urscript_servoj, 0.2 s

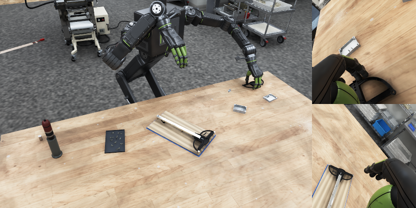R joints 86 58 -38 112 -104 111 -138, 438 -295 378, 0 0 -100, 100 0 0, 96, tips 15 -12 123, 21 106 124, 4 106 125, -13 107 122, -28 104 102. L joints 59 63 -75 91 65 -41 18, 539 332 14, 0 0 -100, -96 27 0, 55, tips 15 -12 124, 24 -81 125, 6 -82 125, -10 -40 66, -22 -39 59. Torso joints 362. Base. Camera 1116 -1031 907, -58 53 -62, 67 74 1
servoj([1.5008, 1.0040, -0.6684, 1.9578, -1.8223, 1.9430, -2.4030]) # right
rq_move(0) # right
set_thumb([0.015, -0.012, 0.123]) # right
set_index([0.021, 0.106, 0.124]) # right
set_middle([0.004, 0.106, 0.125]) # right
set_ring([-0.013, 0.107, 0.122]) # right
set_little([-0.028, 0.104, 0.102]) # right
servoj([1.0245, 1.0950, -1.3081, 1.5897, 1.1294, -0.7233, 0.3190]) # left
rq_move(109) # left
set_thumb([0.015, -0.012, 0.124]) # left
set_index([0.024, -0.081, 0.125]) # left
set_middle([0.006, -0.082, 0.125]) # left
set_ring([-0.010, -0.040, 0.066]) # left
set_little([-0.022, -0.039, 0.059]) # left
set_torso([0.362])
set_base([0.000, 0.000, 0.0000])

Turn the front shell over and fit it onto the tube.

servoj([1.0242, 1.0941, -1.3089, 1.5877, 1.1313, -0.7248, 0.3176]) # left
rq_move(131) # left
set_thumb([0.015, -0.016, 0.124]) # left
set_index([0.024, -0.076, 0.125]) # left
set_middle([0.006, -0.077, 0.125]) # left
set_little([-0.021, -0.039, 0.059]) # left
set_base([0.000, 0.000, 0.0002])
